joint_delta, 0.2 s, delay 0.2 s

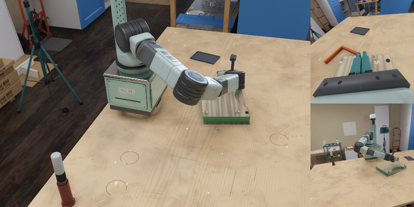R joints 40 99 66 108 -30 39 87, 338 231 862, -38 84 -40, 91 41 1, 6. Camera 557 -1236 1749, -30 76 -58, 94 34 -5

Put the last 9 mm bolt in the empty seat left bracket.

R521561508457522542456494
